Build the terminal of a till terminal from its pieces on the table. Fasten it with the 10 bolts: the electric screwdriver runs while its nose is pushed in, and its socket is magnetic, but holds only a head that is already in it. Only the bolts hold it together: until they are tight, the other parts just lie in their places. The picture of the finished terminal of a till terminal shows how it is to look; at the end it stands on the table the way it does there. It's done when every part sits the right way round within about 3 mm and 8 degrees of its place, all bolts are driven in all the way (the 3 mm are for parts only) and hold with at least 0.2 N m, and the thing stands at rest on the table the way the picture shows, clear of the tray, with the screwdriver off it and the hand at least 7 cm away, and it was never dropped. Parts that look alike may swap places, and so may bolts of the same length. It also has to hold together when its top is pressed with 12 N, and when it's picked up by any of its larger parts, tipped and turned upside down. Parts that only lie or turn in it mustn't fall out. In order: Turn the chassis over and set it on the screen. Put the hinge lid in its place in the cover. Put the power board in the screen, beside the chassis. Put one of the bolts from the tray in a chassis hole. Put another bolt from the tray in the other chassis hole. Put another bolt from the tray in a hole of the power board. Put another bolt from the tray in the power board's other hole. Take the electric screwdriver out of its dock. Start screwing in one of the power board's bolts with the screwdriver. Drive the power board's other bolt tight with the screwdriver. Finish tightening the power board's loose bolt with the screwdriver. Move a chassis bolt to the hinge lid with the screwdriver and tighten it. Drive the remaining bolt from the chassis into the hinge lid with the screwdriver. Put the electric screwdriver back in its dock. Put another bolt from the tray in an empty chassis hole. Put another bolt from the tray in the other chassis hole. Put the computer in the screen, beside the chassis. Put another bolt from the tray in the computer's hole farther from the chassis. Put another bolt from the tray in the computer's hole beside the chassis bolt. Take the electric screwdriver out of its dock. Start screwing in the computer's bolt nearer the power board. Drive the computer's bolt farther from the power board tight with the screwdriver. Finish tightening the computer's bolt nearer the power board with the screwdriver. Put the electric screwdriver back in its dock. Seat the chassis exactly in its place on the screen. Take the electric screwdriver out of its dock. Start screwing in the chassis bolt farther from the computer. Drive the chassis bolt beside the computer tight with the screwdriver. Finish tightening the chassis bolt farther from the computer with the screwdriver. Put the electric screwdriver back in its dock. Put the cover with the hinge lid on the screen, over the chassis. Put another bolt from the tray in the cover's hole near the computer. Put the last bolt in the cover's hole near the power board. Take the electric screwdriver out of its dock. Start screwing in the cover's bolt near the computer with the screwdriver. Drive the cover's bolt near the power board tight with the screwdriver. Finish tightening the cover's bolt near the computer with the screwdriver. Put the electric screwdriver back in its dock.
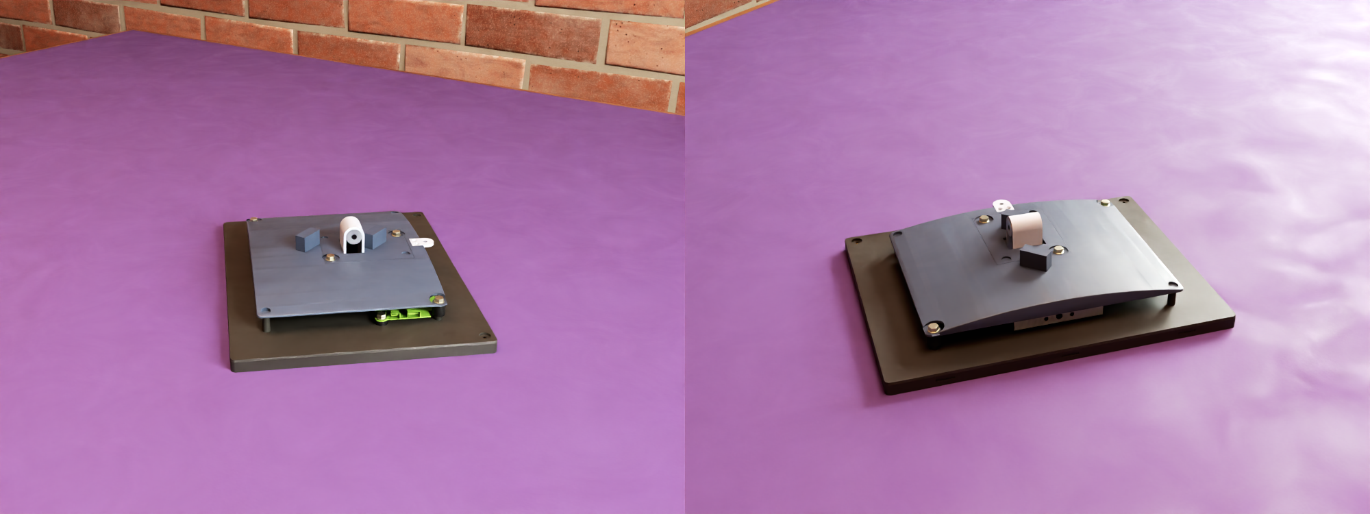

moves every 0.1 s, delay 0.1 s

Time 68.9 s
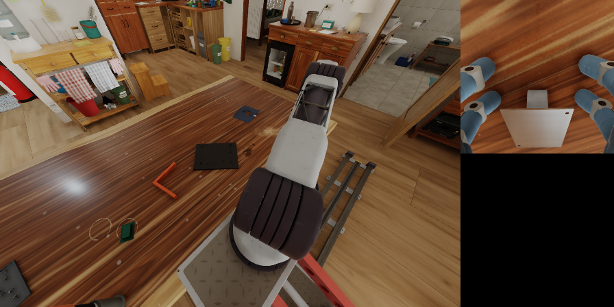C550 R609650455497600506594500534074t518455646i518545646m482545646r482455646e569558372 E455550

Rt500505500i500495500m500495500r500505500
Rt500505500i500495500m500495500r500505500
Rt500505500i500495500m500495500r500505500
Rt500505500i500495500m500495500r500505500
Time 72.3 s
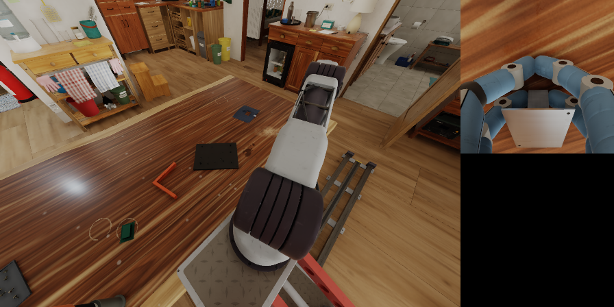C550 R609650455497600506594500534000t518493646i518504647m482516646r482485646e569558372 E455550

Rt500509496
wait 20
R500499499
R500495499
R501490498500502500500
R502487499500505500500
R502487499500508500500
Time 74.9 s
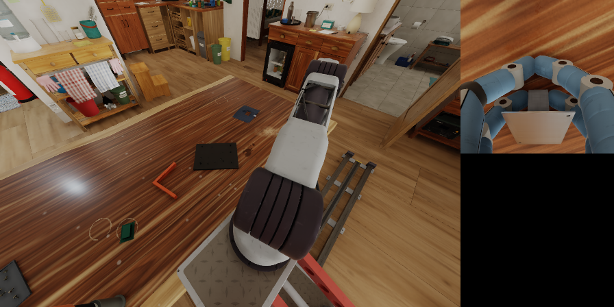C550 R609648454497600506595500533000t518493646i518504647m482516646r482485646e569554372 E455550

R502489500500512500500
R502489501499515500500
R502490501499517501500
R503491501500518501500
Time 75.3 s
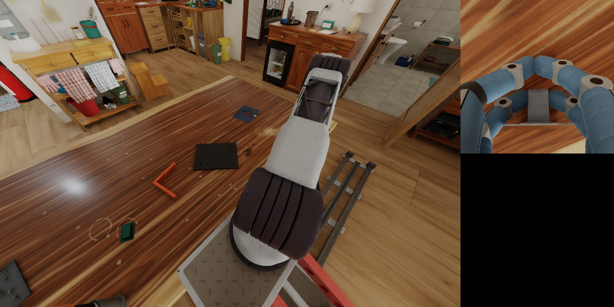C550 R610644454498600506598501518000t518493646i518504647m482516646r482485646e569552372 E455550

R504491501500519500500
R503490500500520500500
R502489498499520500500
R501488495499517500500
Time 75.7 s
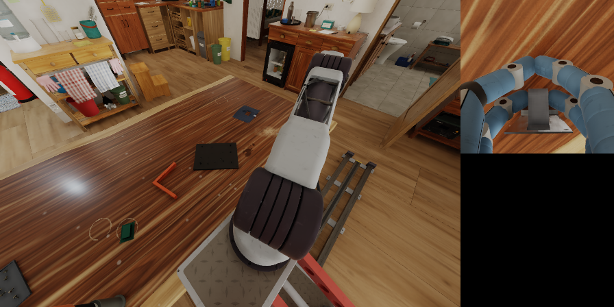C550 R611640455499600506600501490000t518493646i518504647m482516646r482485646e569551371 E455550

R498491491500510500500
R497491486500504500500
R496493483
R495495483
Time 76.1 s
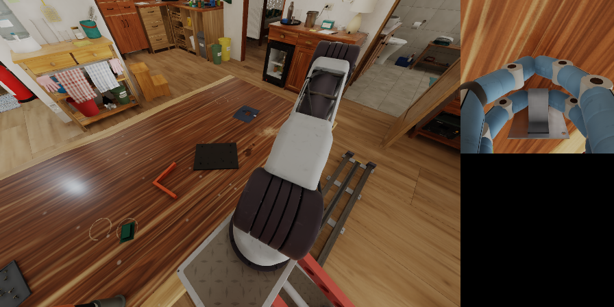C550 R611635450501600506597501474000t518493646i518504647m482516646r482485646e568539368 E455550

R494496483500500500500
R495498483
R495500482
R495502483
